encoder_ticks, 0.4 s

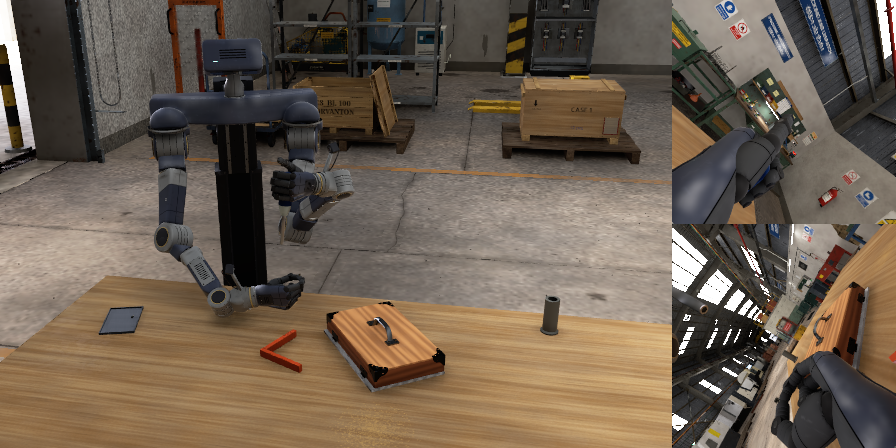R joints -3 38 -41 34 141 -64 -27, 501 149 117, -49 85 19, 87 49 3, 0, tips 19 39 106, 20 51 108, 7 45 63, -10 43 56, -22 42 51. L joints -13 41 31 93 75 -82 37, 534 54 436, -18 -97 17, -98 16 -12, 0, tips 64 -96 80, 22 -35 71, 5 -34 72, -11 -32 71, -29 -45 76. Torso joints 553. Base. Camera 2255 -41 946, -92 15 -35, 17 99 -1
2013,2477,1581,2432,3653,1321,1735,0,19,39,106,20,51,108,7,45,63,-10,43,56,-22,42,51,1899,2519,2398,3107,2896,1113,2468,0,64,-96,80,22,-35,71,5,-34,72,-11,-32,71,-29,-45,76,553,0,0,2048

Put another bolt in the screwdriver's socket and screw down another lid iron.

2014,2476,1581,2433,3653,1321,1735,0,20,43,104,21,48,105,7,44,63,-10,43,55,-21,42,51,1901,2516,2396,3114,2892,1109,2467,0,64,-96,80,22,-37,65,5,-37,64,-11,-36,65,-29,-45,74,553,0,0,2048
